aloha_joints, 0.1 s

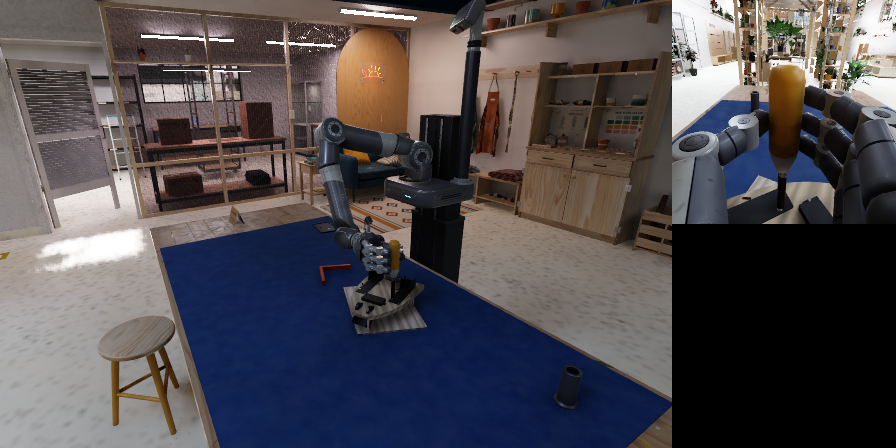R joints 14 69 27 116 65 81 -115, 459 366 208, 1 100 5, 100 -1 0, 28, tips 0 -26 174, 30 26 178, 0 26 178, -30 26 178. Torso joints 820. Base. Camera 1134 1188 690, -47 -82 -33, -86 50 -2
[0.249, 1.205, 0.467, 2.031, 1.126, 1.409, -2.000, 0.19, 0.000, -0.026, 0.174, 0.030, 0.026, 0.178, 0.000, 0.026, 0.178, -0.030, 0.026, 0.178, 0.820, 0.000, 0.000, 0.000]

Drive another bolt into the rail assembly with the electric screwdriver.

[0.248, 1.217, 0.465, 2.023, 1.124, 1.409, -2.003, 0.09, 0.000, -0.002, 0.165, 0.030, 0.013, 0.174, 0.000, 0.012, 0.173, -0.030, 0.014, 0.174, 0.820, 0.000, 0.000, 0.000]
